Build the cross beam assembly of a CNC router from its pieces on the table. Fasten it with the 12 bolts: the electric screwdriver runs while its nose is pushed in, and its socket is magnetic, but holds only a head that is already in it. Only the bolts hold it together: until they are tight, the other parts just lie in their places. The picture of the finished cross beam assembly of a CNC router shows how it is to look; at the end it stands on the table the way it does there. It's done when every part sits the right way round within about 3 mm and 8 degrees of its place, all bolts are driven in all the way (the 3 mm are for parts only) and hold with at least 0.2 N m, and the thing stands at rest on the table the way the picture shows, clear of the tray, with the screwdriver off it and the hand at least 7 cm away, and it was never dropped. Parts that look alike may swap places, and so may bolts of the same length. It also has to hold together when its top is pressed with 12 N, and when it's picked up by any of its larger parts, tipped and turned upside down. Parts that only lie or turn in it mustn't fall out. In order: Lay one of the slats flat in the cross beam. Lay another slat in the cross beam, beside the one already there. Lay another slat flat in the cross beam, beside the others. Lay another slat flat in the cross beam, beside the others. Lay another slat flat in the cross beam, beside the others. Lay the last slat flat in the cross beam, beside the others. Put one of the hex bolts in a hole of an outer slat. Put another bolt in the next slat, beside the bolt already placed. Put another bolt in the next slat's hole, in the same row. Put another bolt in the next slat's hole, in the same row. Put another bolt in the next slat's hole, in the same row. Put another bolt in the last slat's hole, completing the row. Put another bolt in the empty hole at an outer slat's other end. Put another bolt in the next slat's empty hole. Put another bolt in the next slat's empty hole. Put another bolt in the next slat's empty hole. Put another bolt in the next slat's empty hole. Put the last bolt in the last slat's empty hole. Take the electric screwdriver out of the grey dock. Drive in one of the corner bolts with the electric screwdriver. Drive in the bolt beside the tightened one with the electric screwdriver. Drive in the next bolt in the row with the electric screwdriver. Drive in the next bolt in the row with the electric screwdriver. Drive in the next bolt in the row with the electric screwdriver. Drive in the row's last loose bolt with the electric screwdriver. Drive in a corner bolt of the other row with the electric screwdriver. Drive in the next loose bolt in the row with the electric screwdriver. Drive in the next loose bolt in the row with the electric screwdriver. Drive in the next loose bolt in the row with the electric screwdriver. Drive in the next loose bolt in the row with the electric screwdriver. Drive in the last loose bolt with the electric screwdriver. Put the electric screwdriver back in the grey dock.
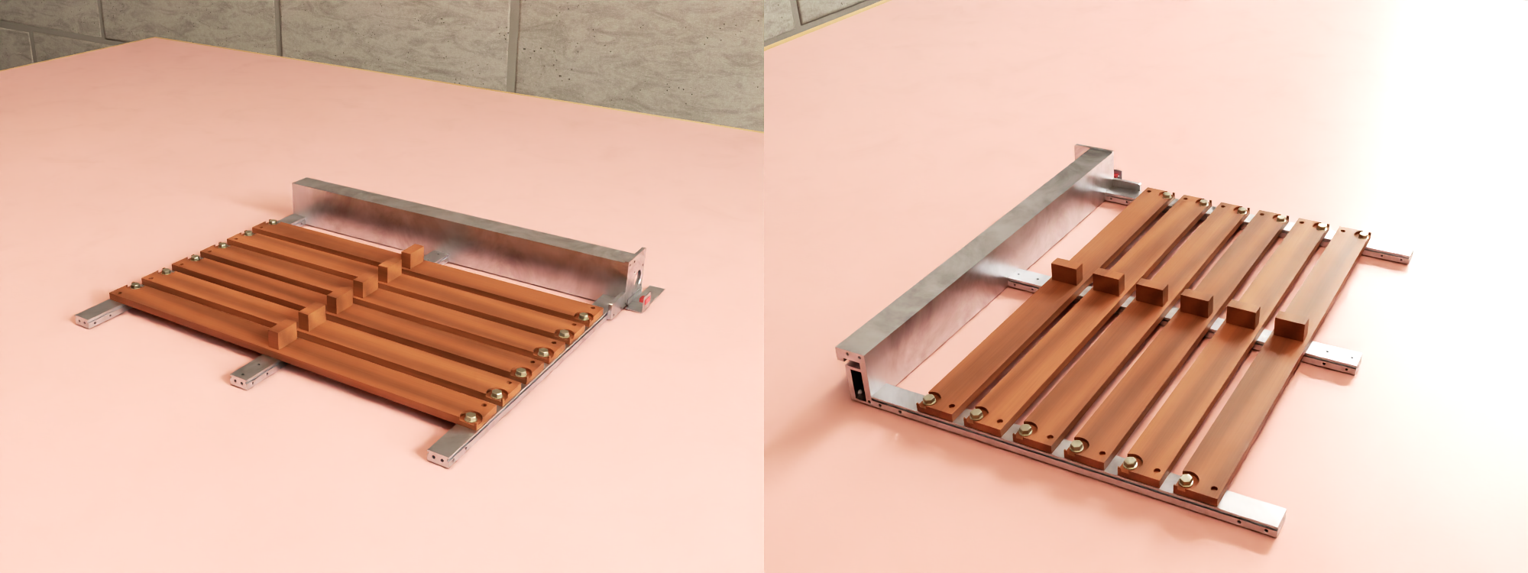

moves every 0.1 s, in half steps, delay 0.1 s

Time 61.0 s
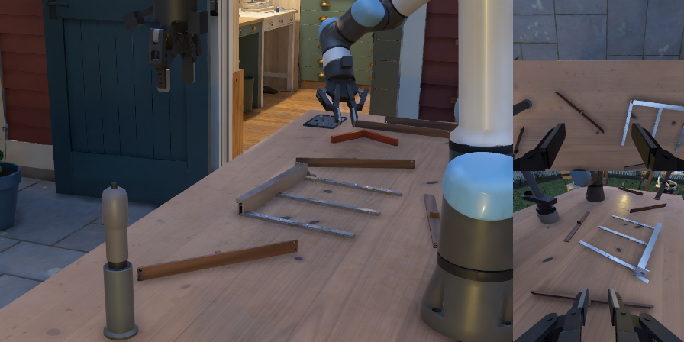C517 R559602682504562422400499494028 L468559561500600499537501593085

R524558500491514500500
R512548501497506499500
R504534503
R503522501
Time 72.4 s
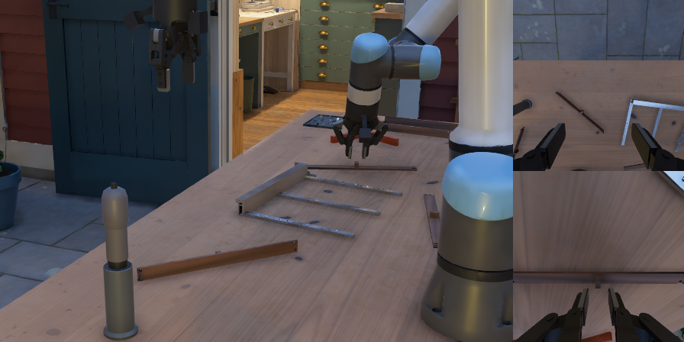C517 R564619674501594533400500501028 L468559561500600499537501593085

R500492504463500502500
R500492504469500499500
R500494504475500499500
R500494504482500500500
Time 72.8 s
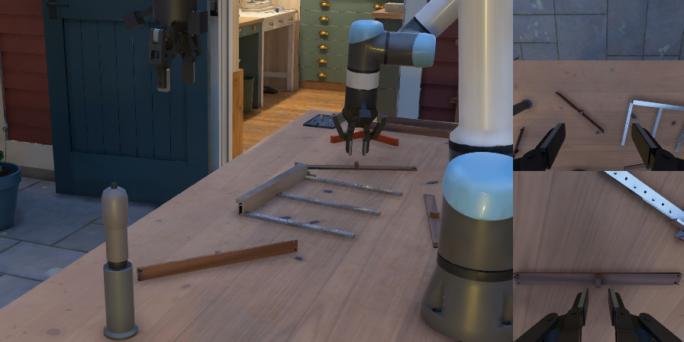C517 R564617675500600508400500501028 L468559561500600499537501593085

R501496502487500500500
R501496502491500500500
hold
hold
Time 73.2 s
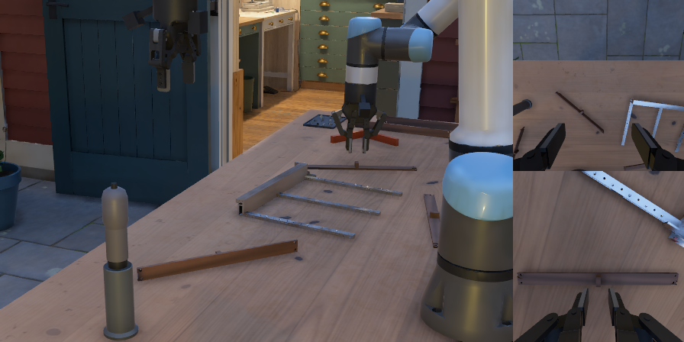C517 R564616675500600499400500501028 L468559561500600499537501593085

hold
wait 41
R501504497
R500508496
R500516496
